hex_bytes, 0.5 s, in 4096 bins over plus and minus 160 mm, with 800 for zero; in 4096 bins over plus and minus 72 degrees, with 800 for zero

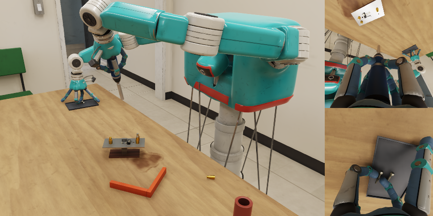R -420 551 1398, 0 100 0, -7 0 -100, 9, tips 0 -11 111, 96 0 108, 0 11 111, -92 0 112. L -156 245 923, 8 86 51, -88 30 -36, 22, tips 0 15 120, 18 0 121, 0 -20 122, -17 0 122. Base. Camera 1315, 0 38 92, 100 -1 0

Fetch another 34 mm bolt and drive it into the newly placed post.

7FF8007FA800800800FED8008707EA8008008008007947F58008008007FE7FE7FB800800800F12800800800800800800800800800800800800800800800
